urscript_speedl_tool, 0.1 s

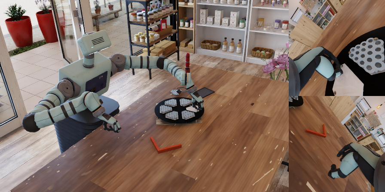R -219 860 1211, 0 100 0, 89 0 -45, 18, tips 14 18 91, 14 60 92, 5 36 62. L 261 967 1550, -2 100 2, -75 -2 66, 0, tips 15 -31 90, 16 -45 92, 5 -38 54. Base. Camera 1007, -3 48 88, 100 7 0

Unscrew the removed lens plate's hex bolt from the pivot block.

speedl(in_tool([0.000, 0.000, 0.000, 0.00, 0.00, 0.00]), a=5) # right
rq_move(198) # right
set_thumb([0.000, 0.000, 0.000]) # right
set_index([0.000, 0.000, 0.000]) # right
set_middle([0.000, 0.000, 0.000]) # right
speedl(in_tool([-0.006, 0.011, -0.010, -0.01, 0.02, -0.99]), a=5) # left
rq_move(254) # left
set_thumb([0.000, 0.000, 0.000]) # left
set_index([0.000, 0.000, 0.000]) # left
set_middle([0.000, 0.000, 0.000]) # left
set_base([0.000, 0.000, 0.00])
